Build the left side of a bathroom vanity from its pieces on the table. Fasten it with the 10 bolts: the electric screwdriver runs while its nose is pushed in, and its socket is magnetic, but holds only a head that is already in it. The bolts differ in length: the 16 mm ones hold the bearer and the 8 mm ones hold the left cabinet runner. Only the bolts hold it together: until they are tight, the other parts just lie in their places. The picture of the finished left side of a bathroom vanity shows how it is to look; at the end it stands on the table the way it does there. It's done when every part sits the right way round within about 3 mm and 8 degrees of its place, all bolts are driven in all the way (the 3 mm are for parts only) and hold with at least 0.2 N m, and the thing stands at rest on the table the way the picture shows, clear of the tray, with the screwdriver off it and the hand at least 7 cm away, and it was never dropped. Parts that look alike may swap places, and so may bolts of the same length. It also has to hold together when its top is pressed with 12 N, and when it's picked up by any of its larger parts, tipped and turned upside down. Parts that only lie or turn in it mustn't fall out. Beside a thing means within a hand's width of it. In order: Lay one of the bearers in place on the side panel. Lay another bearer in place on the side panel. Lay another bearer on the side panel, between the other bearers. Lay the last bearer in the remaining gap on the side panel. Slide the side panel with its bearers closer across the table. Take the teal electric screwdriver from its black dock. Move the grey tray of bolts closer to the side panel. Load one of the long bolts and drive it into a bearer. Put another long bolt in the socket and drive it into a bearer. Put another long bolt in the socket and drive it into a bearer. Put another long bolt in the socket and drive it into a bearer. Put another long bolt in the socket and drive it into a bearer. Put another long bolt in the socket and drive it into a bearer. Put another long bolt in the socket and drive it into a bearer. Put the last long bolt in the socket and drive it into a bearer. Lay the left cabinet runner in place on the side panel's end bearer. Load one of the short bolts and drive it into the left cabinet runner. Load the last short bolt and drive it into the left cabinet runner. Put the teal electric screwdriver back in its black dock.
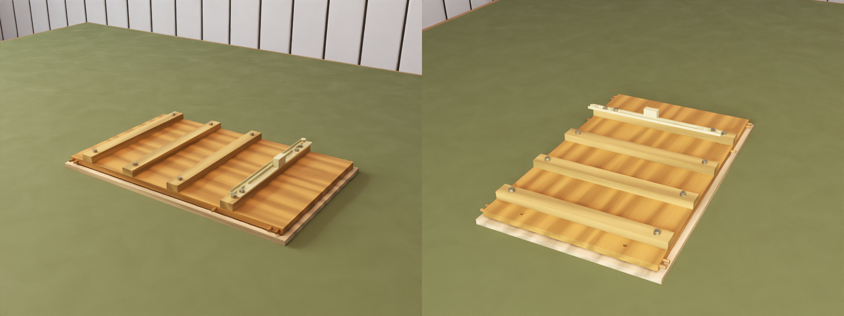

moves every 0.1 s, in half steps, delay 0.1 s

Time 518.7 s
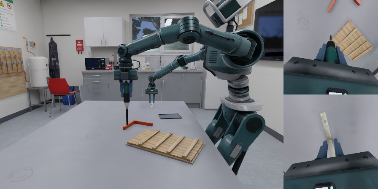C510 R522596649500600501400500510022e586503649 L481544473500600499600500493030e547471440

R500512500
hold
hold
R500500500500500500478
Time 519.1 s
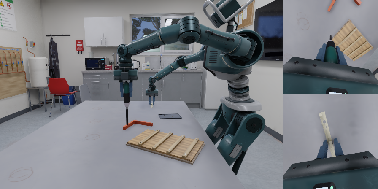C510 R522597649500600501400500510022e586504649 L481544473500600499600500493030e547471440

hold
hold
hold
hold
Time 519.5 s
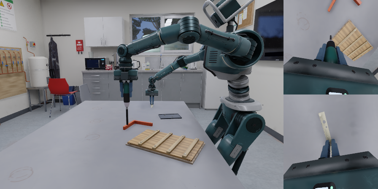C510 R522597649500600501400500510007e586504649 L481544473500600499600500493030e547471440

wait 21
R500494500
R501484502
R498466501
R496446500
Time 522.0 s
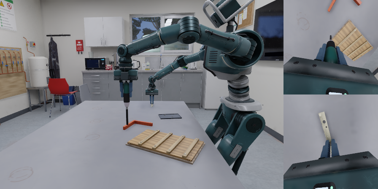C510 R522594649500600501400500510007e587502650 L481544473500600499600500493030e547471440

R496440491
R499446472500502500500
R499462448500506500500e499478503
R495480424499508498500
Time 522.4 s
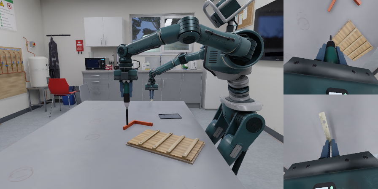C510 R521582644500600501401500512007e589497652 L481544473500600499600500493030e547470440

R494492407499510498500
R491496401500510500500
R491494401500510500500
R491492406498510501500
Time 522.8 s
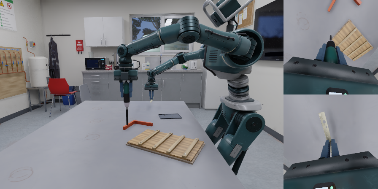C510 R519581623500600501402500519007e583497648 L481544473500600499600500493030e547470440

R491492406498510501500e463498475
R491494399500510500500
R488494394500510500500
R487496396500510500500
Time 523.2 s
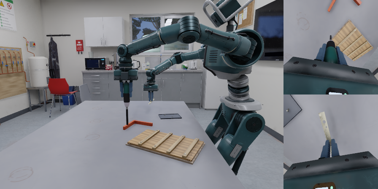C510 R517579601500600501404500527007e574497641 L481544473500600499600500493030e547470440

R489496400500512500500
R492494403498512501500
R492492403498510501500e455500448
R488490403500510500500
